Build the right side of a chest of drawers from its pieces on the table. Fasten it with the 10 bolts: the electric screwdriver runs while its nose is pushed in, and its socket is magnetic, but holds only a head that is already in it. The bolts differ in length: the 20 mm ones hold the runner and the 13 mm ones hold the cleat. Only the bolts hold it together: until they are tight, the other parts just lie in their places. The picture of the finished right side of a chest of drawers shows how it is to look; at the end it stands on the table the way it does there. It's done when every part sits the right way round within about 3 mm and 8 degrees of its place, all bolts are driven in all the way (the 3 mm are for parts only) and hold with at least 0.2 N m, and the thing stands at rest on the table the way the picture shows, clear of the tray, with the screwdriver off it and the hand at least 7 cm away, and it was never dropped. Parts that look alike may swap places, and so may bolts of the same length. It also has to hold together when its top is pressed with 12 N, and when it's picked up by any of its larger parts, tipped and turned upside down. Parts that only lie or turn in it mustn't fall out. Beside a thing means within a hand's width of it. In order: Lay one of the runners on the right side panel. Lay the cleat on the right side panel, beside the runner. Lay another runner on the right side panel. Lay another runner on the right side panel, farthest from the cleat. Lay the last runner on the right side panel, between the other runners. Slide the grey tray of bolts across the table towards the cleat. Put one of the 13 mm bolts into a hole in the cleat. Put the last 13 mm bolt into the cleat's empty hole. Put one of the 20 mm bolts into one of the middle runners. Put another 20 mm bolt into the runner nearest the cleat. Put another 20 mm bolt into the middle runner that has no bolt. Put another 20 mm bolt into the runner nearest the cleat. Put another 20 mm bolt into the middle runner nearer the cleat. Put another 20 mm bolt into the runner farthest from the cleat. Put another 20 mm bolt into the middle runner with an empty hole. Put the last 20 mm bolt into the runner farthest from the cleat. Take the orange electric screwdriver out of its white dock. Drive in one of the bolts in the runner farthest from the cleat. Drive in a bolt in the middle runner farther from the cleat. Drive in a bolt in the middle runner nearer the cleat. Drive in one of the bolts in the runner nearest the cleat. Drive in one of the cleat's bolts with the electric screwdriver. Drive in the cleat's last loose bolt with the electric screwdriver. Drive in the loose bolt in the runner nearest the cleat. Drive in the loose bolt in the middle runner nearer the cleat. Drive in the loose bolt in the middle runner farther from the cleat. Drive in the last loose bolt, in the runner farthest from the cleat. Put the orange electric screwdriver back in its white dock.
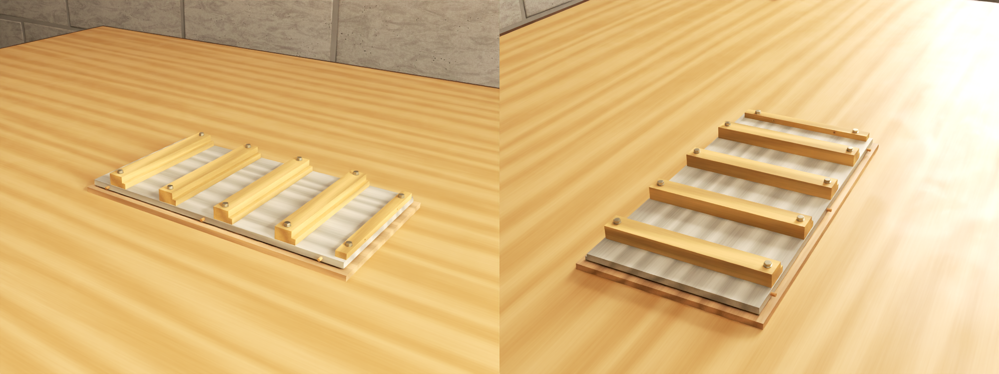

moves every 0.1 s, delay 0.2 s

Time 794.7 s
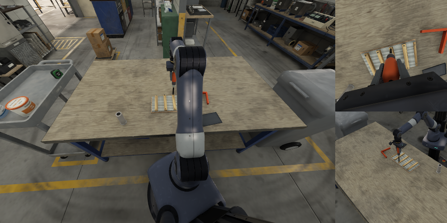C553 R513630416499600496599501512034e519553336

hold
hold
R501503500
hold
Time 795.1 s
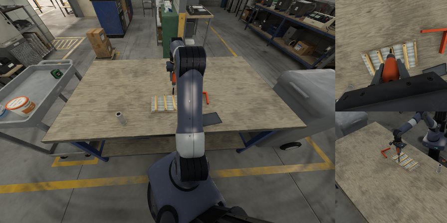C553 R512630416499600497599501512034e519553336

R501504499
hold
R500503499
hold
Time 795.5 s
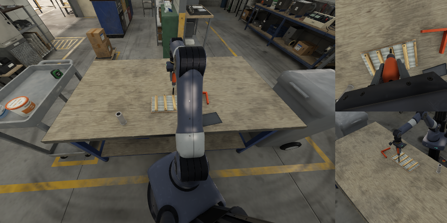C553 R513631416499600497599501512034e519553336

R500504500
hold
hold
hold
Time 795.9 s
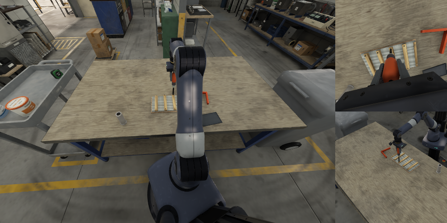C553 R512631416500600496599501512034e519553336

R501504499
hold
hold
hold
